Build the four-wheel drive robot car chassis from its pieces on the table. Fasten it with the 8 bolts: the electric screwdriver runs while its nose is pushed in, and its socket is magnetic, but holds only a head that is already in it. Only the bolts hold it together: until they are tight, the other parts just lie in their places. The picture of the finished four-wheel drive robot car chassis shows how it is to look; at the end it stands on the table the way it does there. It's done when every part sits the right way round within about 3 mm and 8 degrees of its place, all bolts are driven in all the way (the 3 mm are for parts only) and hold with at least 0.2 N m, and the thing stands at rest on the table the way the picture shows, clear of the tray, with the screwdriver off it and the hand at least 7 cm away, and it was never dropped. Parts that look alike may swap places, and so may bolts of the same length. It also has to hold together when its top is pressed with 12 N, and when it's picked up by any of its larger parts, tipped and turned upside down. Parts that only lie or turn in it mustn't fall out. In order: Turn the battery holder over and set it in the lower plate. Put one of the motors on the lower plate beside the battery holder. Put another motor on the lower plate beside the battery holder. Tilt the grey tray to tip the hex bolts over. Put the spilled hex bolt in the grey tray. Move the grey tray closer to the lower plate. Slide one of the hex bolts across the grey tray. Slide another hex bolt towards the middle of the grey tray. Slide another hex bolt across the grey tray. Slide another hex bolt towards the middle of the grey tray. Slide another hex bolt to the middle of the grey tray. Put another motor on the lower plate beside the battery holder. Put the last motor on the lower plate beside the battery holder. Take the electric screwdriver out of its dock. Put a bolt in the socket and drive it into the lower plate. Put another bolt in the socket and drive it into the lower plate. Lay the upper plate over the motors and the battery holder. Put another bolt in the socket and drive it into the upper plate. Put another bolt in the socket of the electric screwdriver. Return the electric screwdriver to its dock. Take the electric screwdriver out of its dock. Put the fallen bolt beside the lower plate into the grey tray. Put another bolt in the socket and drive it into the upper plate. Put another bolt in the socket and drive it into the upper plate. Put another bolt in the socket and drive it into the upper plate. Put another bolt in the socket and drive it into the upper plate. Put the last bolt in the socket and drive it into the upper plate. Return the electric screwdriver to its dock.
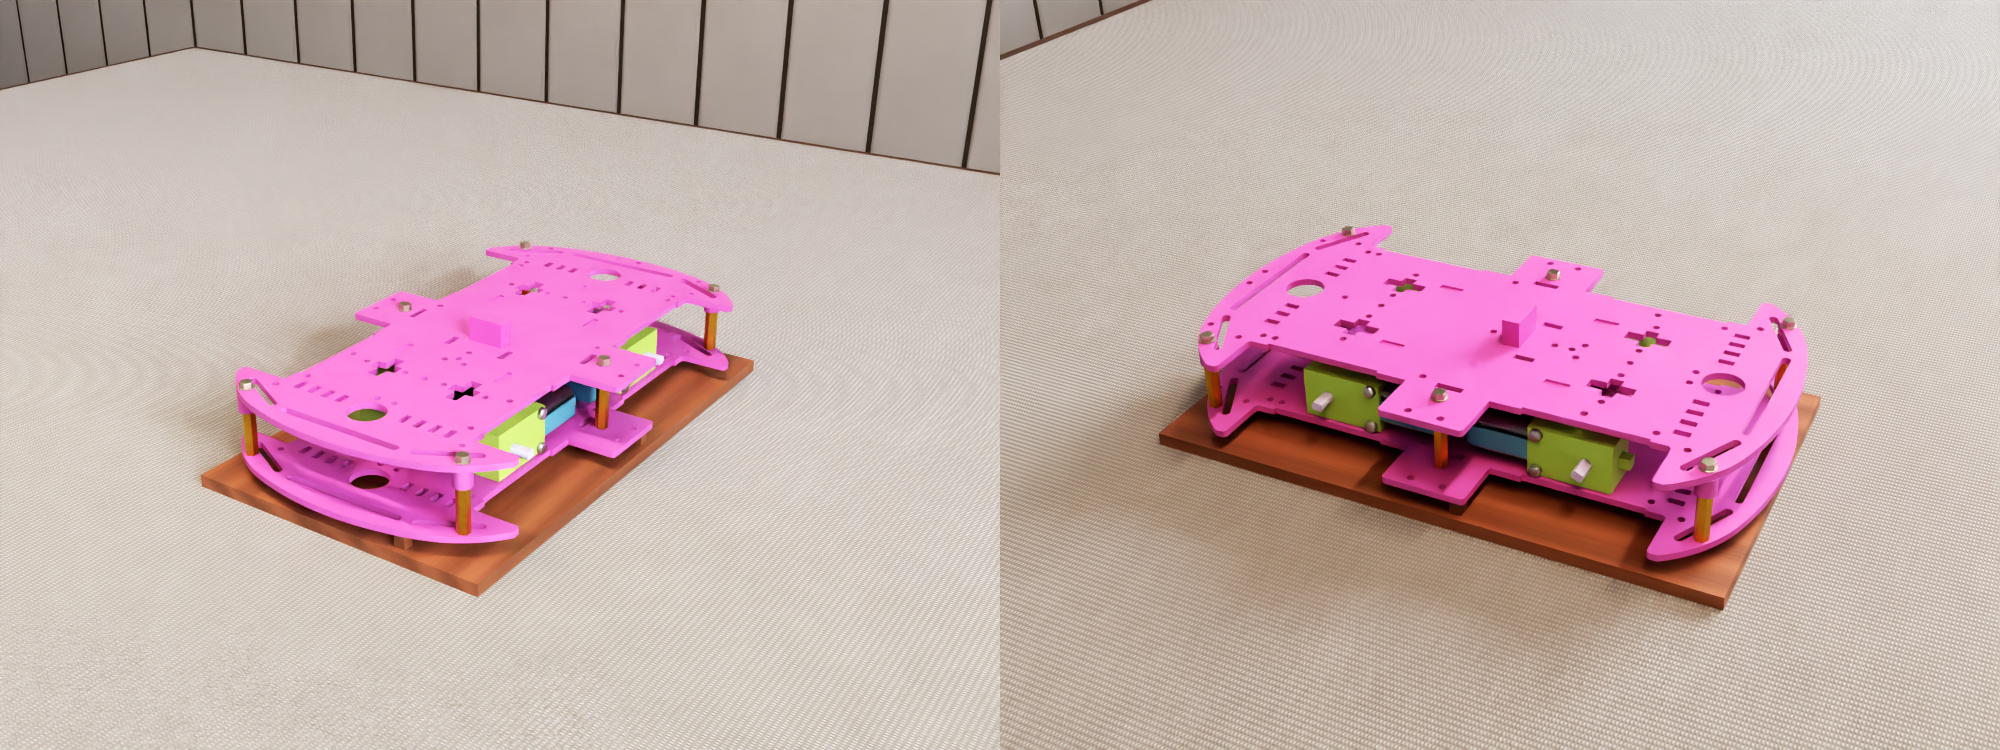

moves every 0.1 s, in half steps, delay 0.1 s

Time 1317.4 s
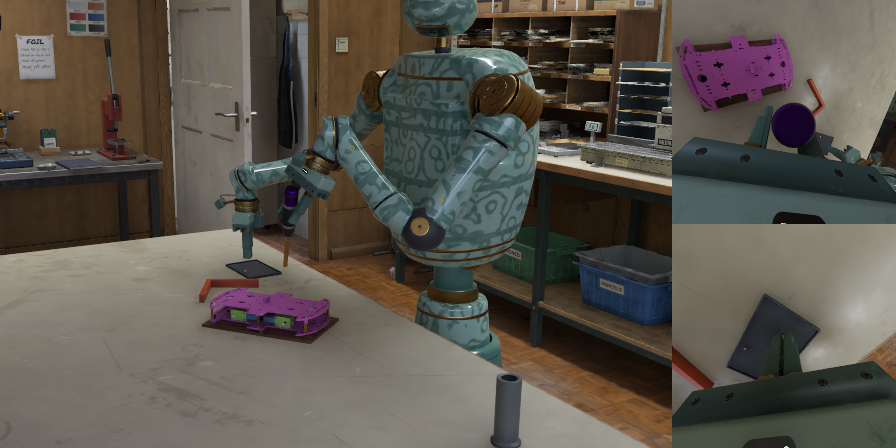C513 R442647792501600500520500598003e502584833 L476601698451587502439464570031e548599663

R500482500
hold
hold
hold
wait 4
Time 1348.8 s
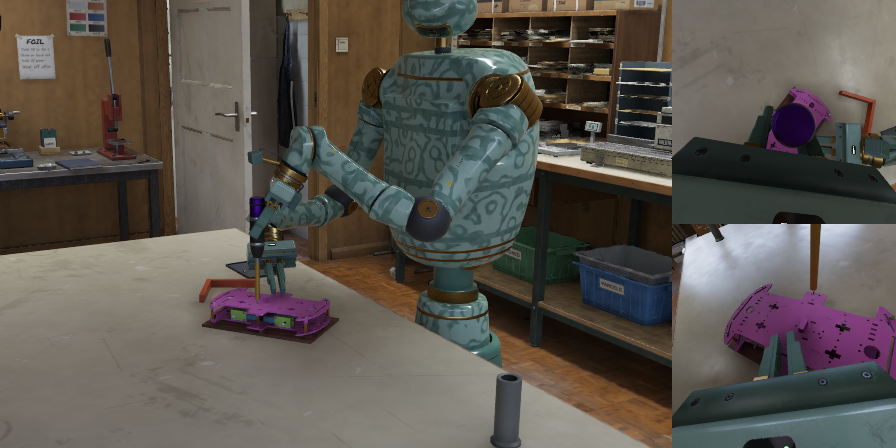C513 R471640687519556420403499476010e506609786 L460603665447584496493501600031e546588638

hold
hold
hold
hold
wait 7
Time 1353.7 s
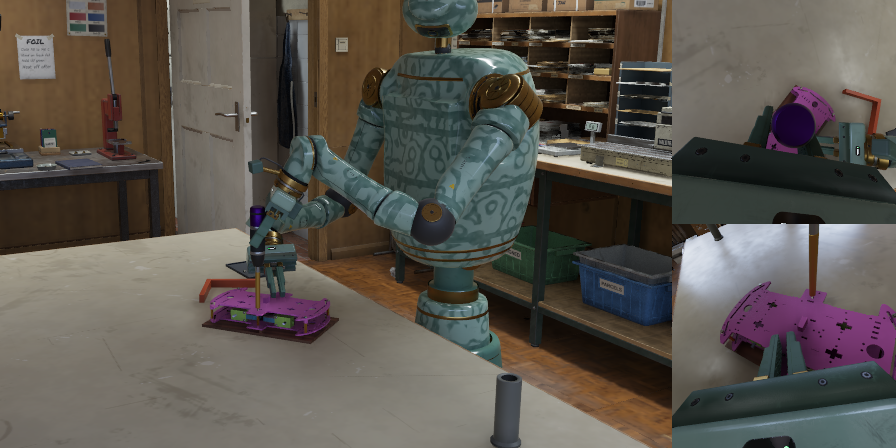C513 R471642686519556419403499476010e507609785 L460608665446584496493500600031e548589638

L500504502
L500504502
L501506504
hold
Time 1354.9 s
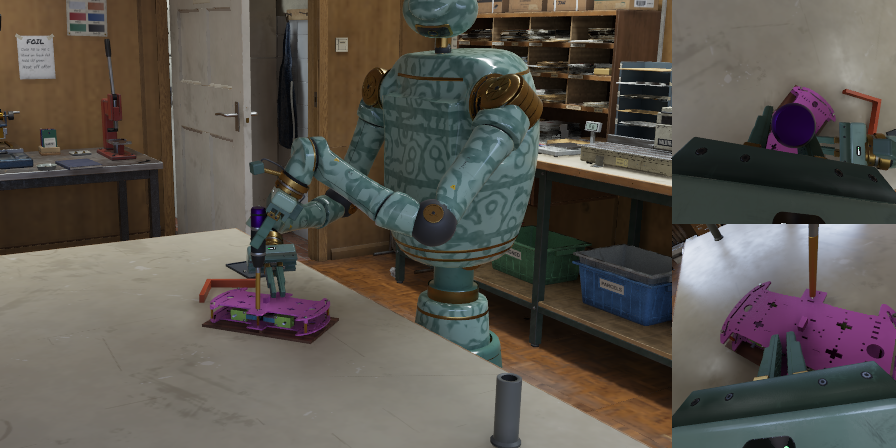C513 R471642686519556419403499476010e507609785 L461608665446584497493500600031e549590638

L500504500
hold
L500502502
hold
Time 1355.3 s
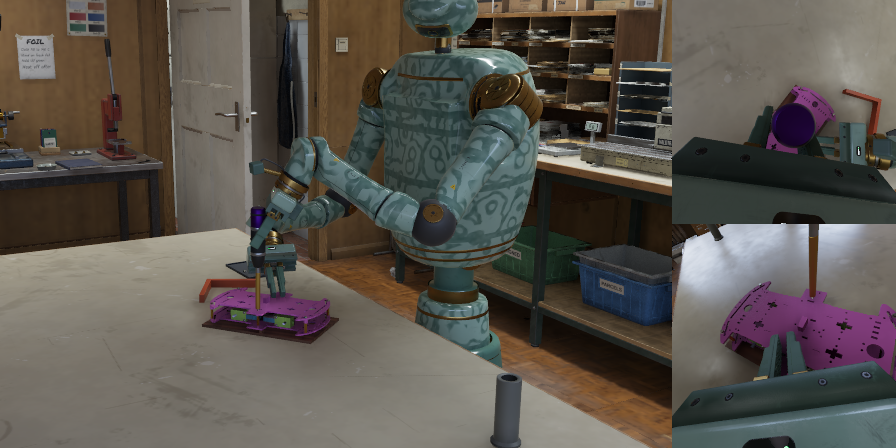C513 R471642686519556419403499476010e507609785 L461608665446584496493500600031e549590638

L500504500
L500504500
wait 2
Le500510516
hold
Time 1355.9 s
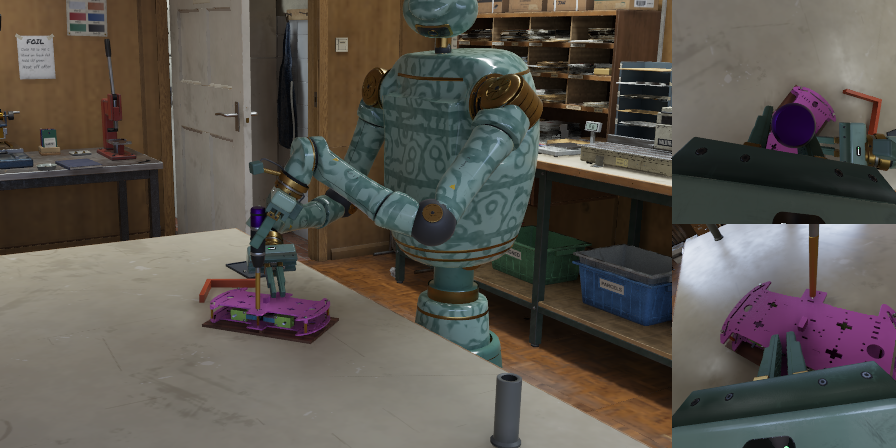C513 R471642686519556419403499476010e507609785 L460608665446584496493501600031e549590639

hold
hold
L500508500
L500510500
L500510500
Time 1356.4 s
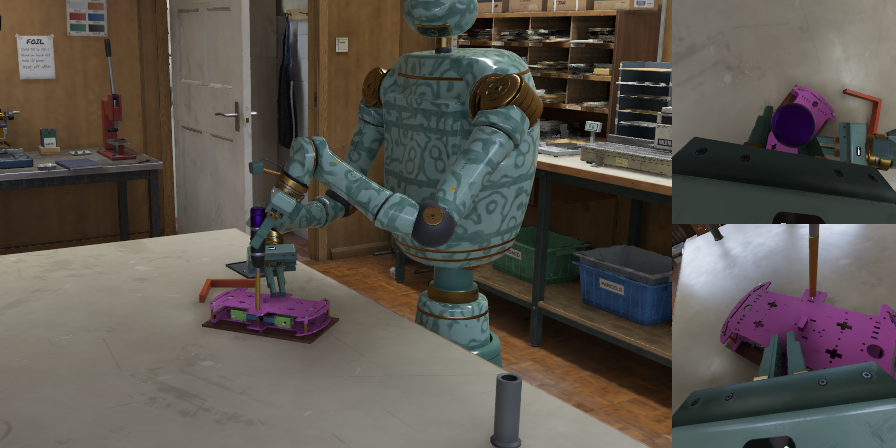C513 R471642686519556419403499476010e507609785 L460608665446584496493501600031e549591640

hold
L500510500
L500510500
L500512500
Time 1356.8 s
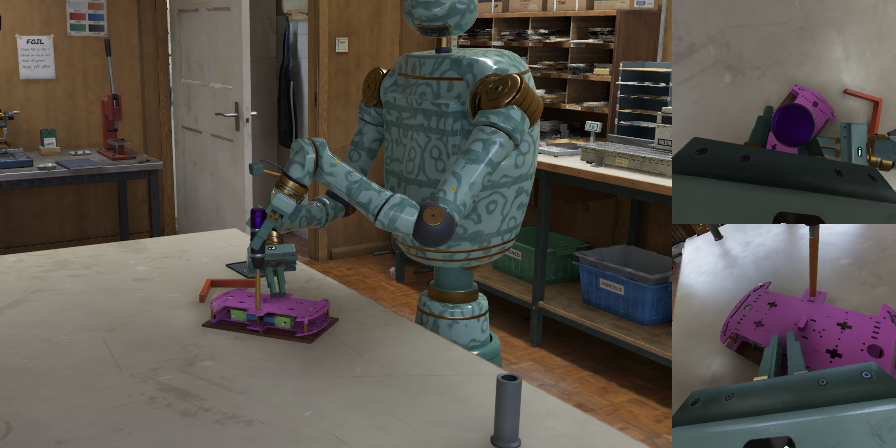C513 R471642686519556419403499476010e507609785 L461609665446584496493501600031e549591640

hold
hold
L500512500
hold
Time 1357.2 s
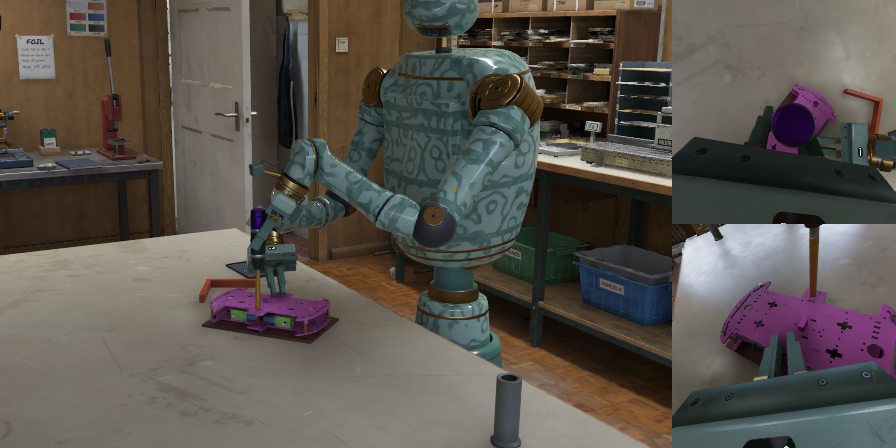C513 R471642686519556419403499476010e507609785 L461609665446584496493501600031e549591640

L500512500
hold
L500514500
hold
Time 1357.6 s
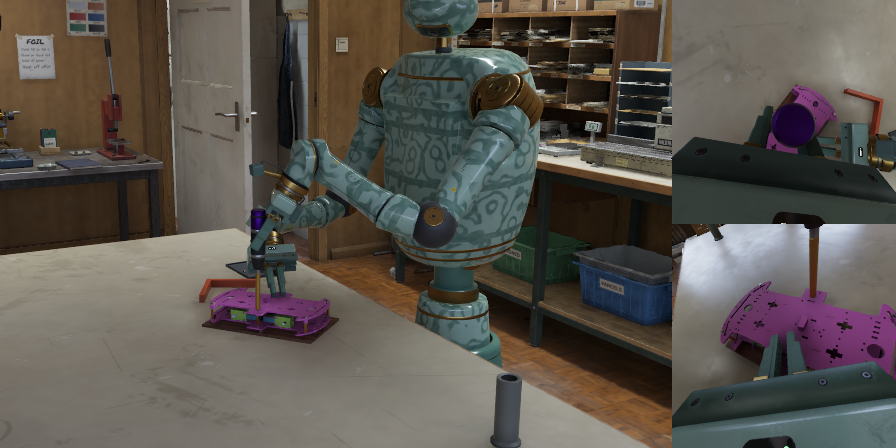C513 R471642686519556419403499476010e507609785 L461609665446584496493501600031e549591640

hold
L500512498
hold
L500512500
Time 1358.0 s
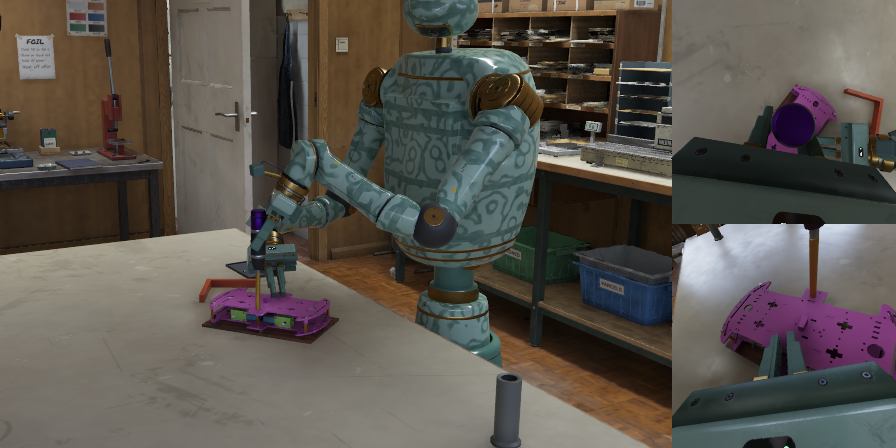C513 R471642686519556419403499476010e507609785 L461609665446584496493501600031e550591640

L500512500
hold
L500514500
hold
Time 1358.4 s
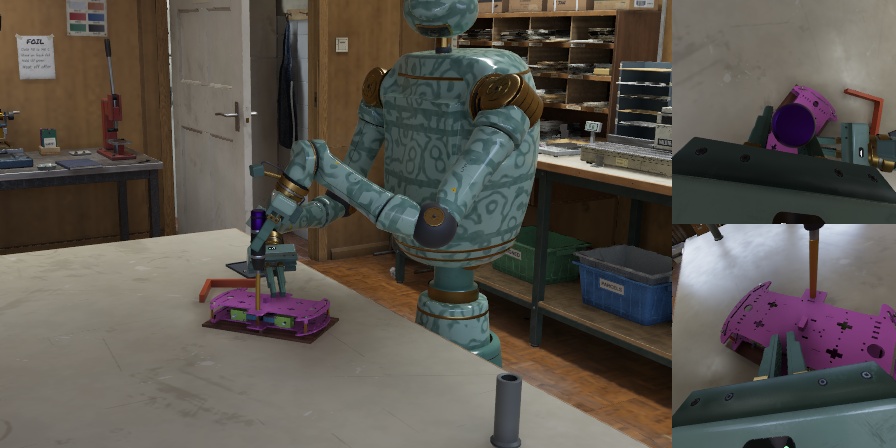C513 R471642686519556419403499476010e507609785 L461610665446584496493501600031e550591640

hold
hold
hold
hold
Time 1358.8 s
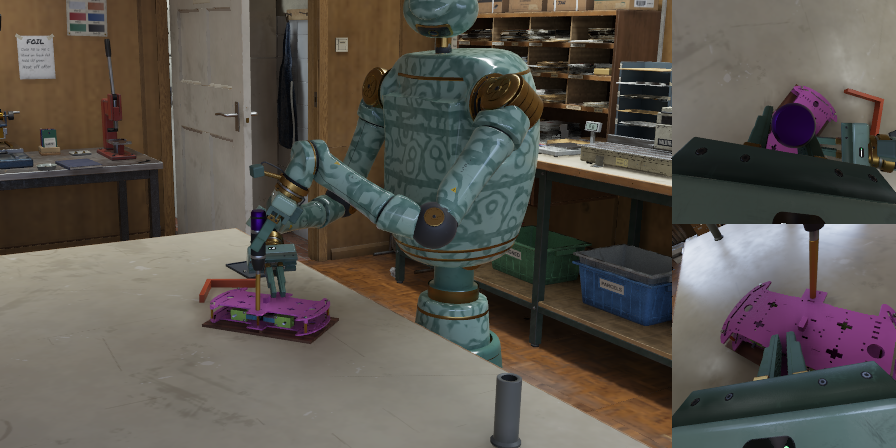C513 R471642686519556419403499476010e507609785 L461610665446584496493501600031e550591640

hold
Le504518526
hold
hold
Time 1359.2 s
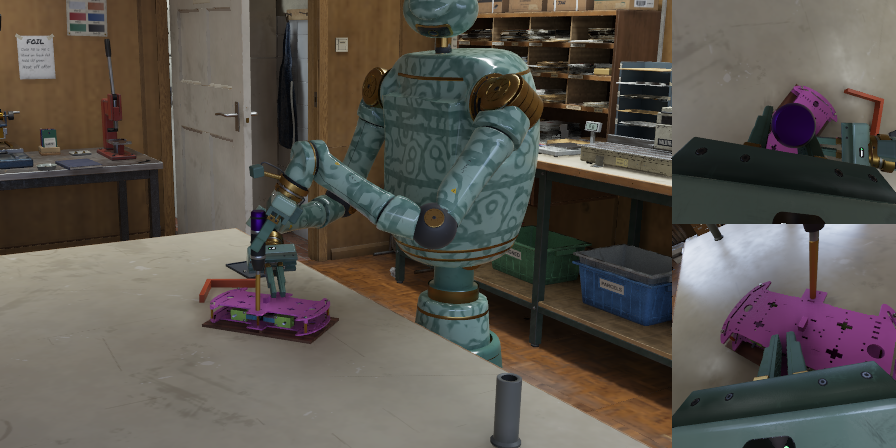C513 R471641686519556419403499476010e507609785 L461610665446584496493501600031e550594643

hold
hold
L500512500
hold
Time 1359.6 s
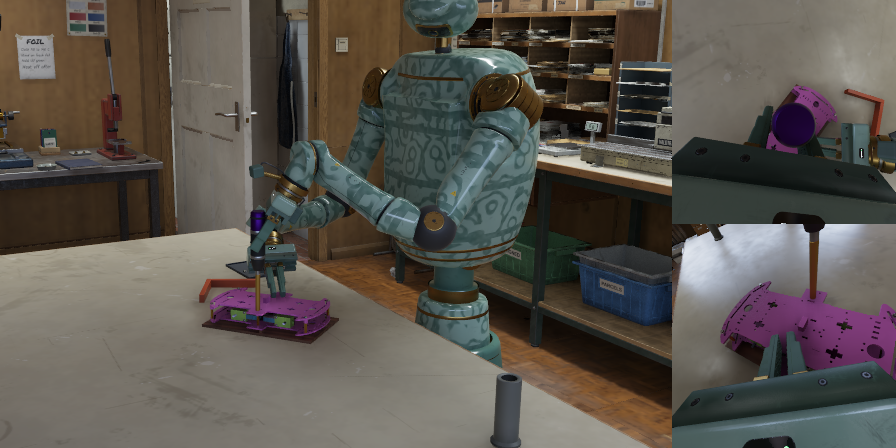C513 R471641686519556419403499476010e507609785 L461610665446584496493501600031e550594643

L500514500
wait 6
L500512500
hold
hold
hold
Le504508512
hold
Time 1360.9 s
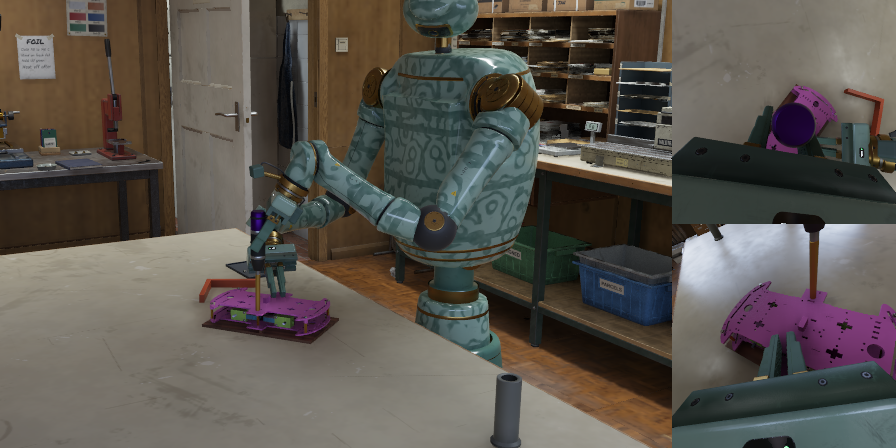C513 R471642686519556419403499476010e507609785 L461610665446584496493501600031e550594644

hold
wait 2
L500508498
L500504498
L500500500
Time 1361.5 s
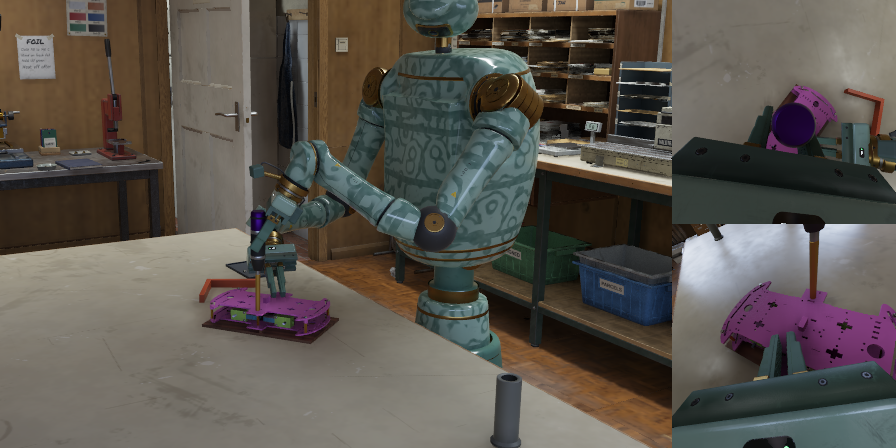C513 R471641686519556419403499476010e507609785 L460610665446584496493501600031e550594644

L500498500
L502496500
L502492500
L500484500
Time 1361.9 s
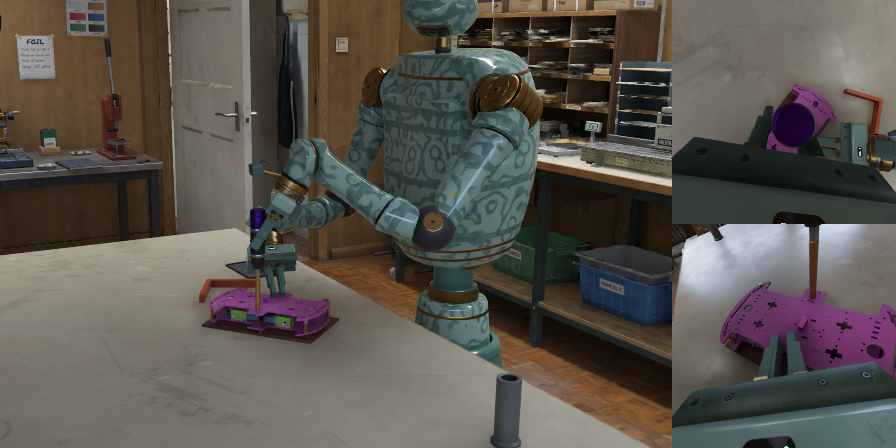C513 R471642686519556419403499476010e507609785 L460609665446584496493501600031e550594644

L500476500
L500476502
L500478502
L500480502
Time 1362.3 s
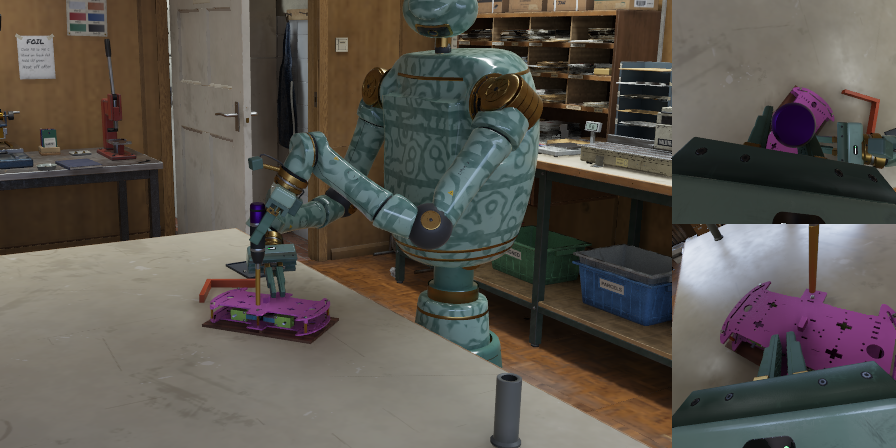C513 R471642686519556419403499476010e507609785 L460605665447584496493501600031e547592645

L502484500
hold
hold
hold
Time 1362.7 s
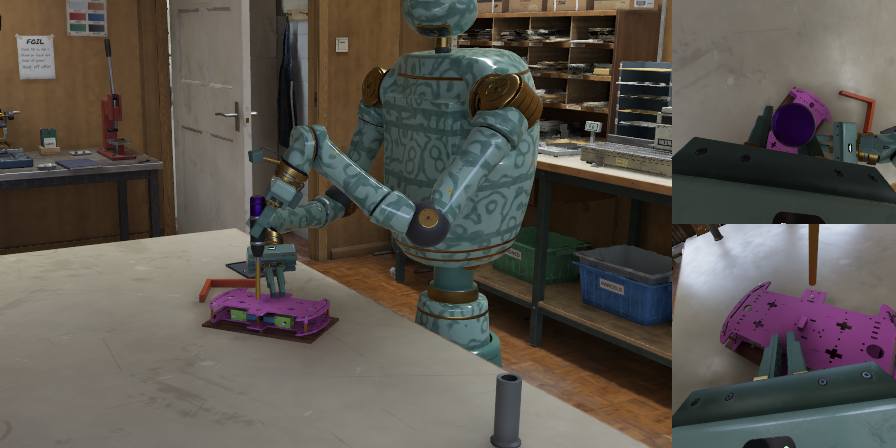C513 R471642686519556419403499476010e507609785 L460602665446584496493501600031e547592645

hold
hold
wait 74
R500494502500498502500 L500488500
R503476504501496506500 L502466500
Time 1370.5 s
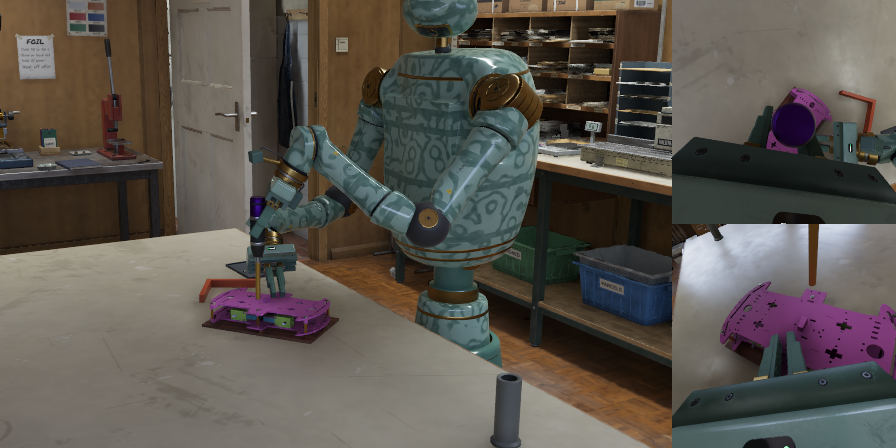C513 R471641686520556420403498475010e507609786 L460602665447584496493501600031e547592645

R500466510500488516500 L510446511504494499500
R496480525499472533500 L525440533512482498500
R491496536498462543500 L538450551518472499500
R492502538499462545500 L548470563524466498500
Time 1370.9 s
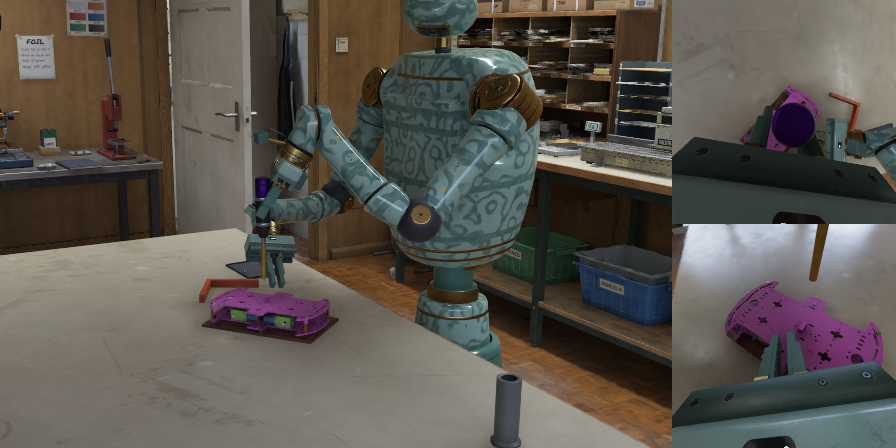C513 R470637691521560423412477458010e503606790 L465591671448585496481492598031e543591650

R491504536499460545500 L553482571528462498500e496510529
R493506535499460545500 L554486577528460498500e492488485
R491506536499462545500 L552494577528460496500e486468460
R489506536499462547500 L549506580530460495500e481462458
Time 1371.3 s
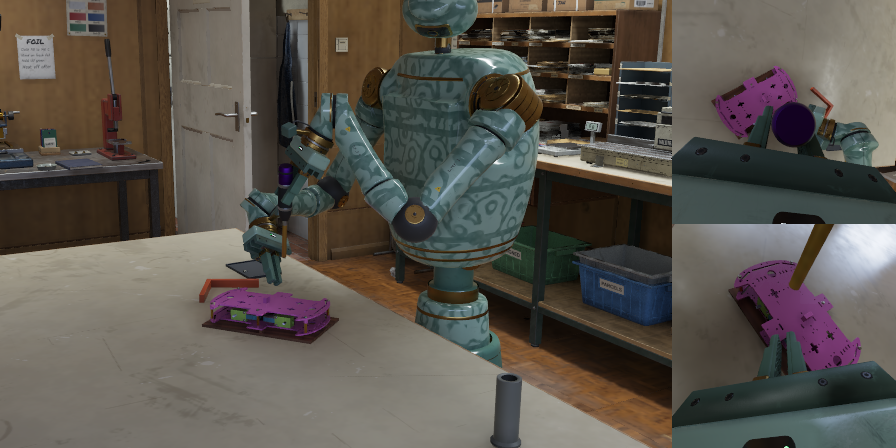C513 R468639699521567429441450436010e500604795 L477588688449586499453474584031e541589649

R489504536499460547500 L530526566526466496500e488476474
R491506536499458545500 L498552539516478498500e508508501
R491506536498460543500 L476558518508492499500
R491504534498458543500e499494518 L477546508504498499500
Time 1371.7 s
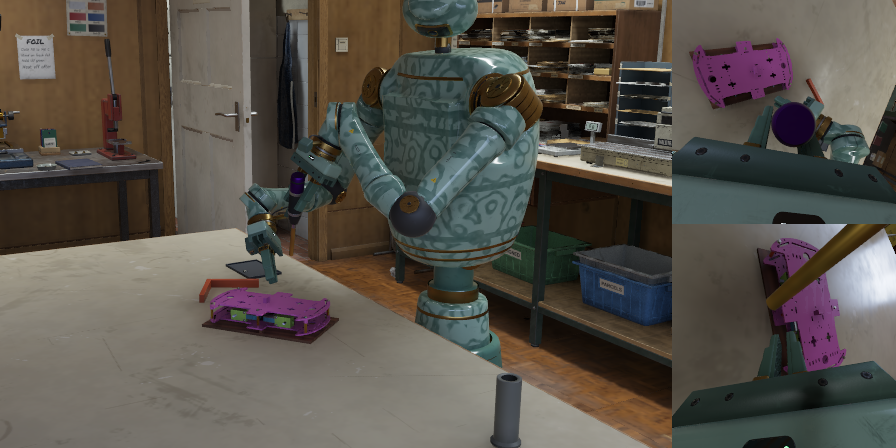C513 R465640709517574435490435424010e499602801 L477598698451587501439465571031e541589649

R491504534500456540500 L486528502
R491504534500454538500
R489504536501452536500
R491504536501452536500
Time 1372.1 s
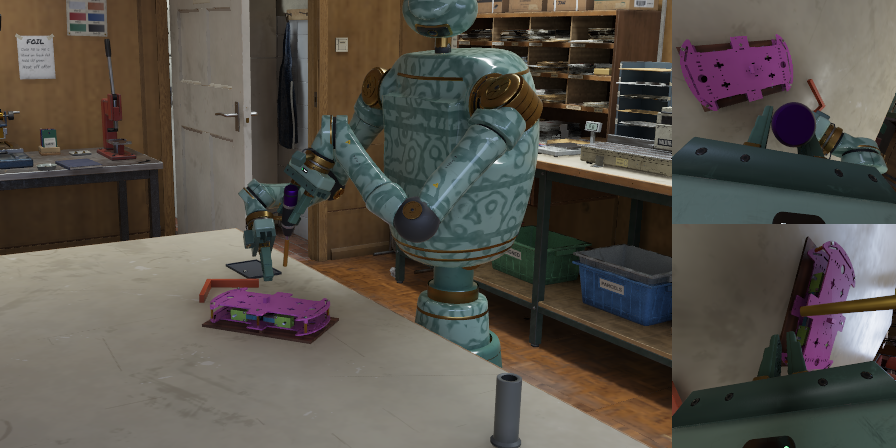C513 R463641716517578440530438428010e497600805 L475601698451587502439464570031e543591649

R491506534501452536500
R491506536501450534500e494492513
R489504536501450534500
R489506536501452534500
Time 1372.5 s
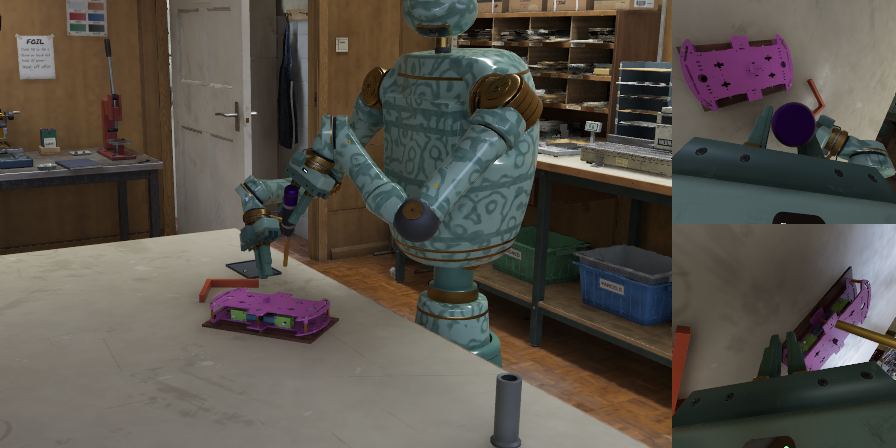C513 R460643724516583447570452447010e496598809 L476601698451587502439464570031e543591649

R491506536501452534500
R491504536501450534500
R491504536503450532500
R491504536503448530500
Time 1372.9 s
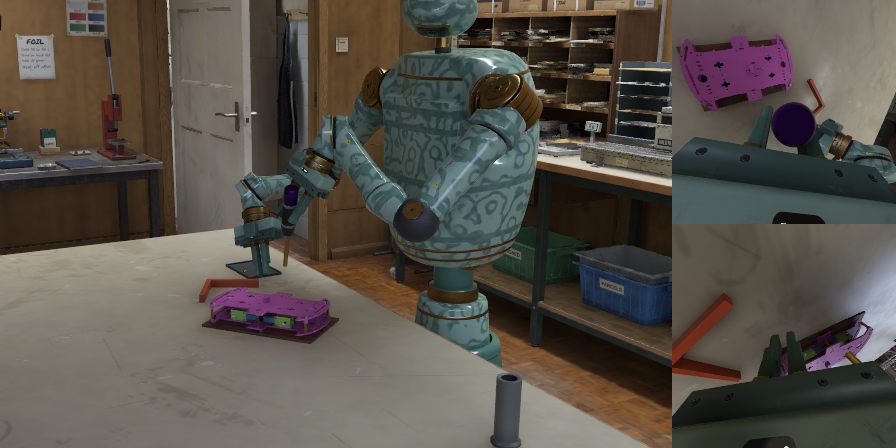C513 R458644732513588454594475479010e495595813 L475601698451587502439464570031e543591649

R491504536502446528500e498492512
R489504536504446526500
R489504536504444524500
R491504536504444524500
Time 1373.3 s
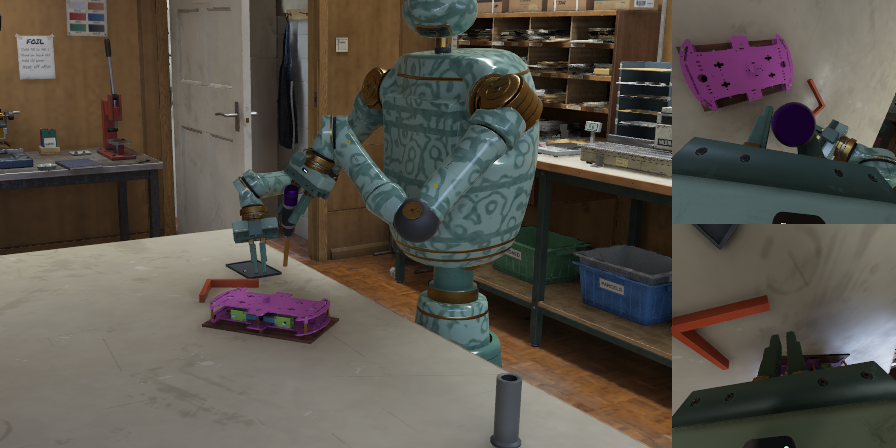C513 R455645739513591461598494520010e494592816 L475601698451587502439464570031e543591649

R492504538504444524500
R491504536506446523500
R489504536506446523500
R489502536503444522500e504492512
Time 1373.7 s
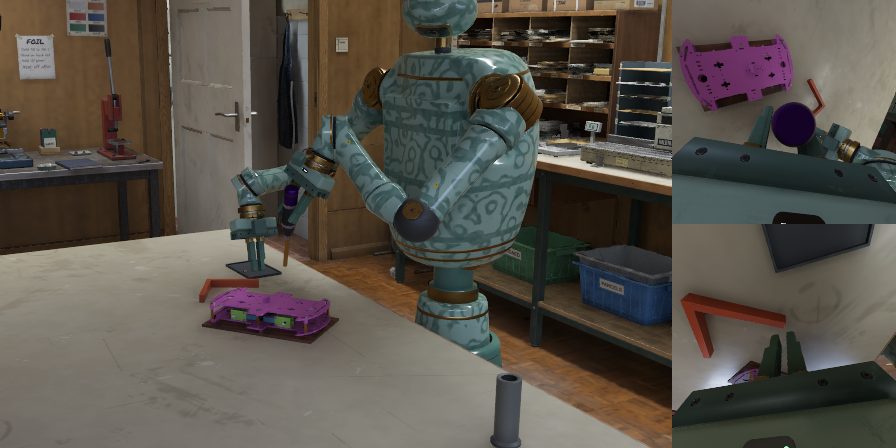C513 R453646747511595470580510560010e493589819 L475601698451587502439464570031e543591649

R490502538503444522500
R489504536505444519500
R489504536507442517500
R489504536506442515500
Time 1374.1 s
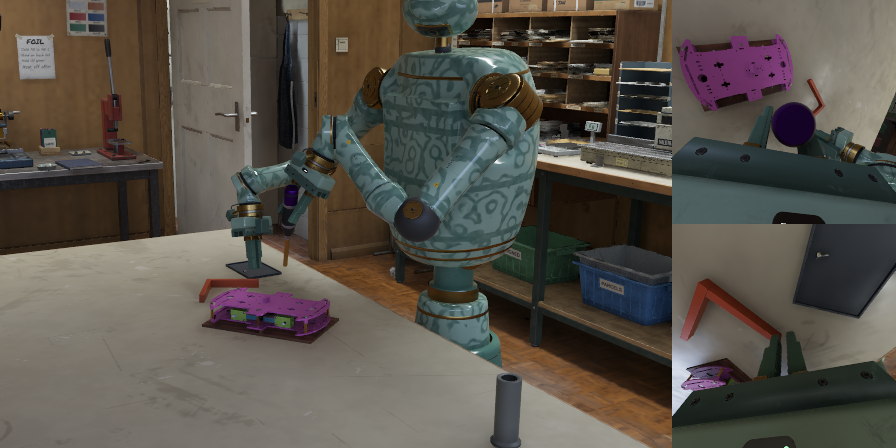C513 R450646755509597478544516588010e493587822 L475601698451587502439464570031e543591649

R491504536506442513500
R494504537506442511500
R494502537506440511500e500494510
R492504538507442509500
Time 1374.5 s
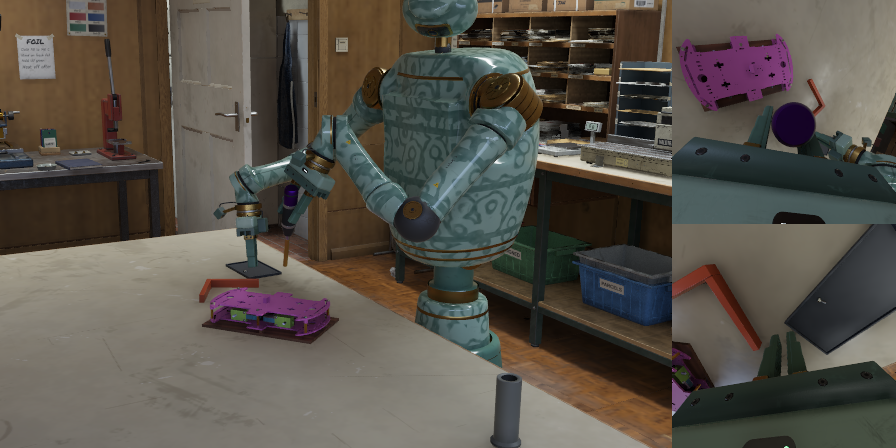C513 R448648764508599487493514599010e492585825 L476601698451587502439464570031e543591649

R490504538507442509500
R489502536507440509500
R491502536507440509500
R489502536508442511500
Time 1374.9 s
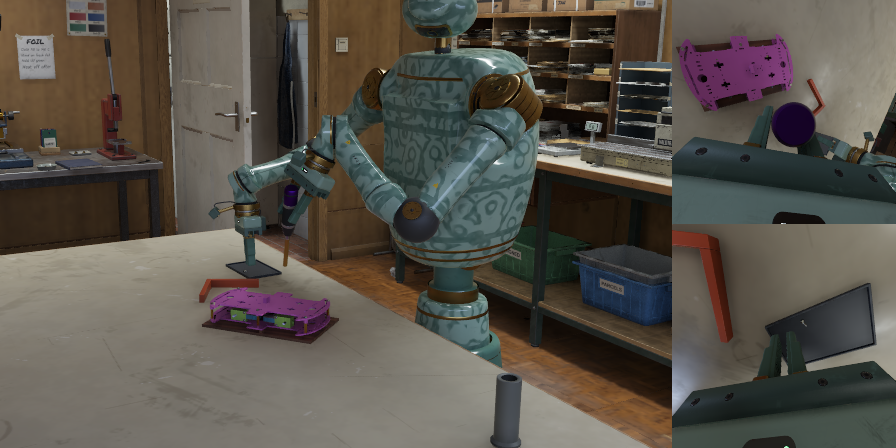C513 R446648772505600496450506586010e492582827 L475601698451587502439464570031e542591649

R491502534507446509500
R492500529505454507500
R495500519505468505500
R497500509
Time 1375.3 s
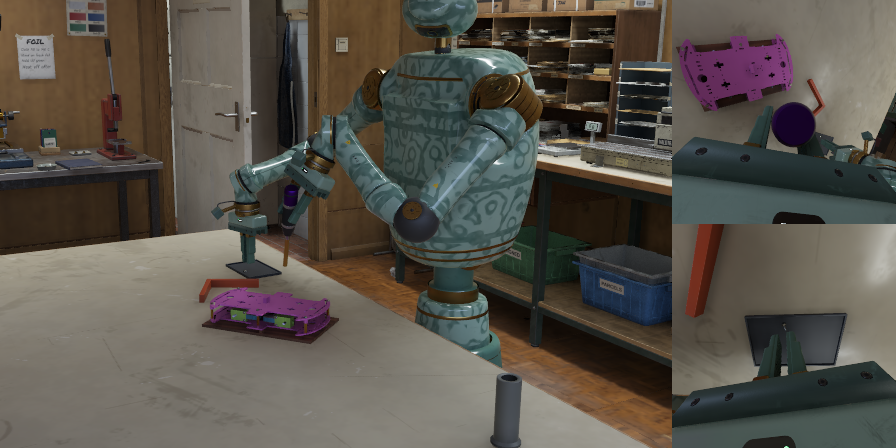C513 R444649777501600501426500567010e492580830 L475601698451587502439464570031e542591649

R500498502500498500500
hold
hold
R500500500
hold
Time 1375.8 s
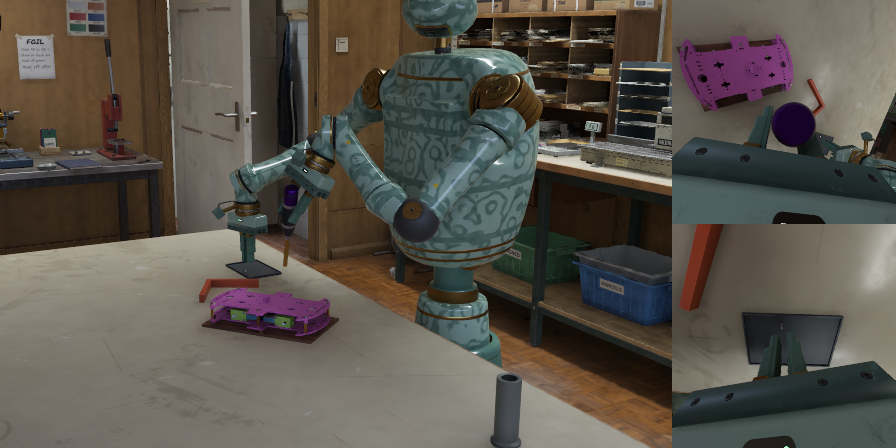C513 R444649777501600500426500567010e492580830 L475601698451587502439464570031e542591649

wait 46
R502504500500502500500
R504516497500510500500e509516493
R504526497500516500500
R504524497500512502500
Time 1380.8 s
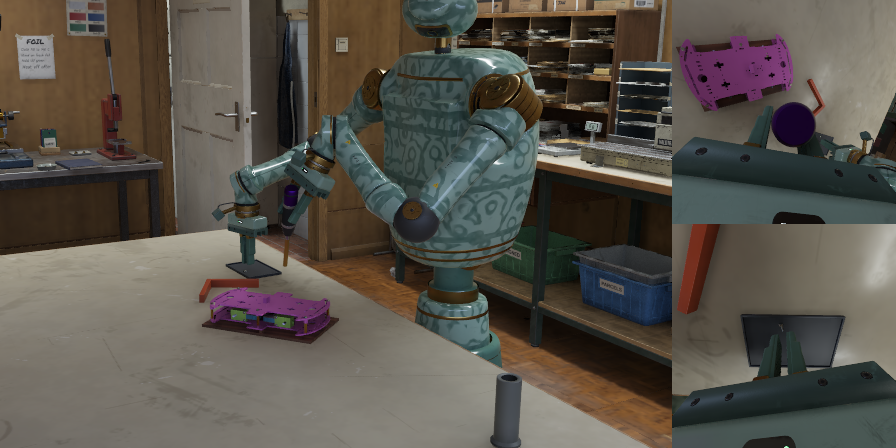C513 R445652777501600500431500572010e493582828 L475601698451587502439464570031e542591649

R502516500
R502512500500500500500
R500508498
R500504498
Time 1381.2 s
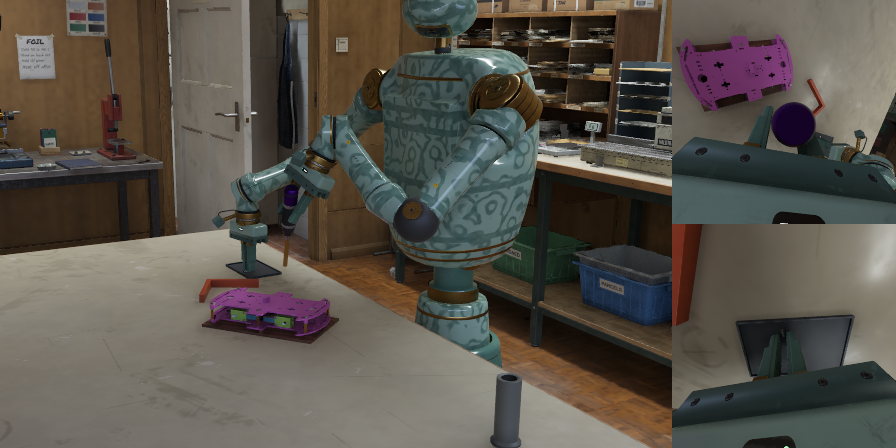C513 R445655776501600501432500573010e494584827 L476601698451587502439464570031e542591649

R500502500
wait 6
R500500500
R500498500500500500497
hold
hold
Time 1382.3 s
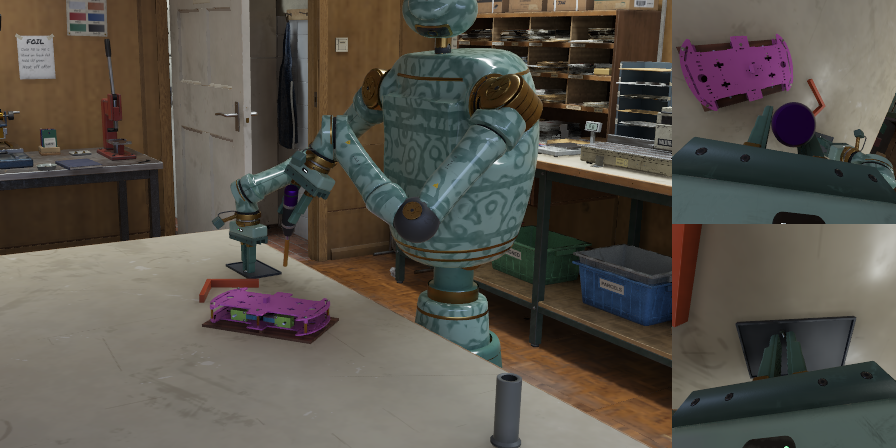C513 R445655776501600500432500573003e494584827 L475601698451587502439464570031e543591649

R500498500
R495498497
R495500495
hold
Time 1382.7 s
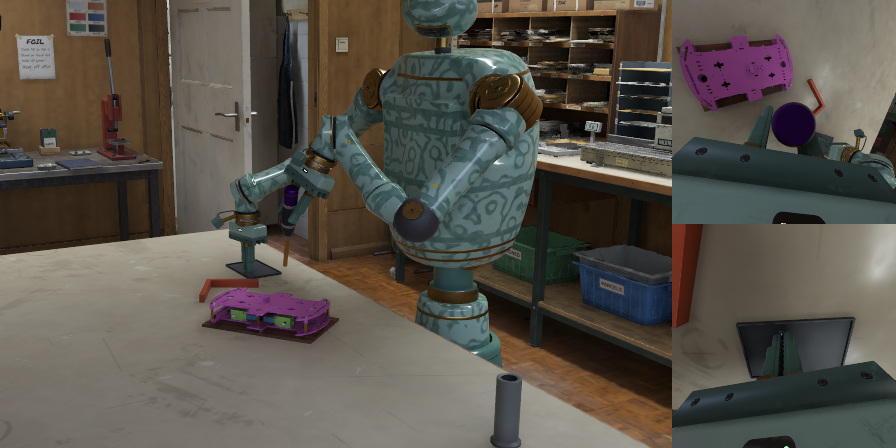C513 R444655776501600500432500573003e494584827 L475601698451587502439464570031e542591649

hold
R502500500500500500497
hold
hold
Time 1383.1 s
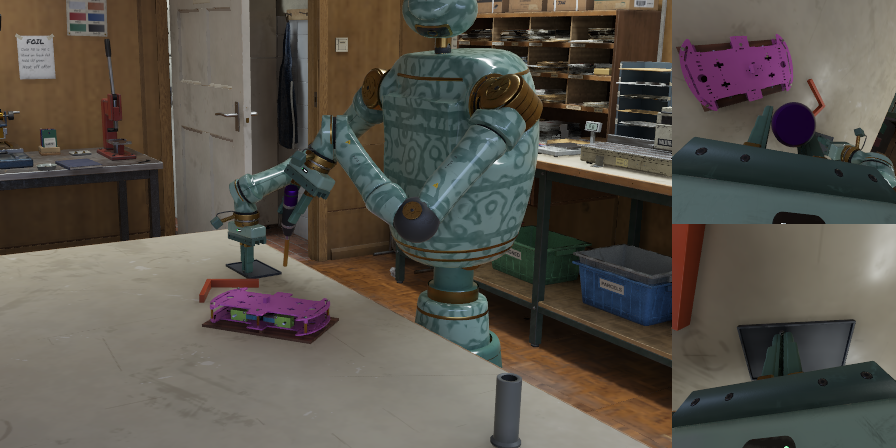C513 R444655776501600501432500573002e493584826 L475601698451587502439464570031e542591649

R500492500500500500507
R500480498
R500470500
R500464500
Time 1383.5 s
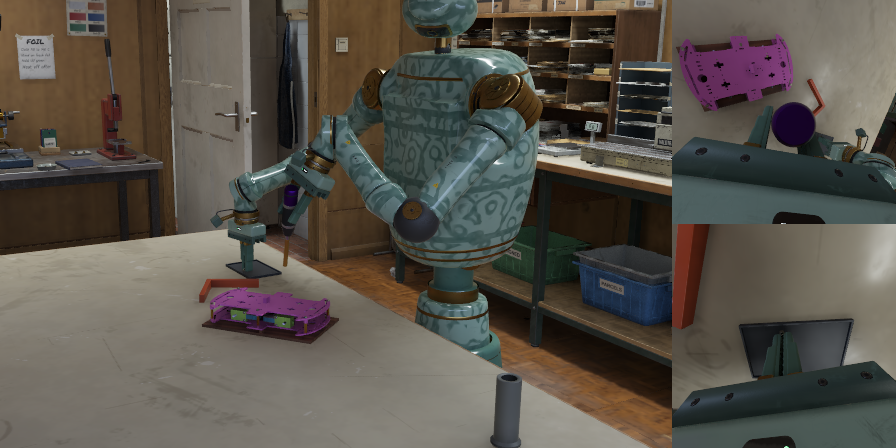C513 R444652775501600501432500573003e493582828 L475601698451587502439464570031e542591649

R500468500
R500474500
R500484500
hold
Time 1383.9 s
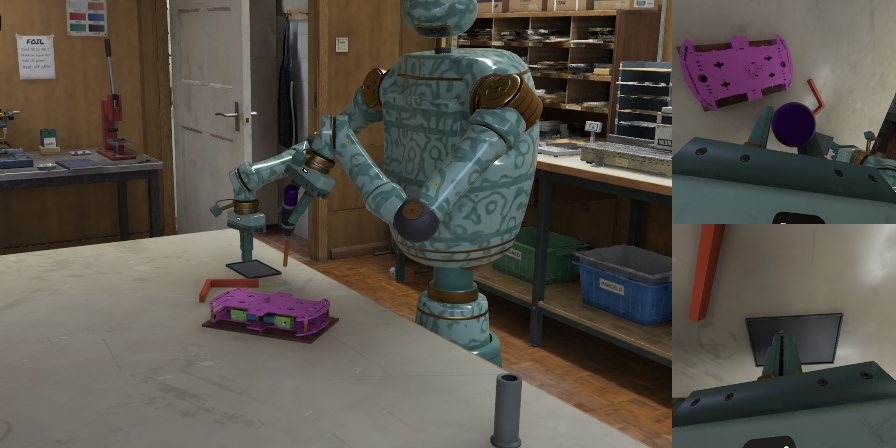C513 R444646775501600501432500573003e491580829 L475601698451587502439464570031e542591649

hold
hold
hold
R502498500
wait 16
R502500500500500500490
R503498495498514498500 L502502500
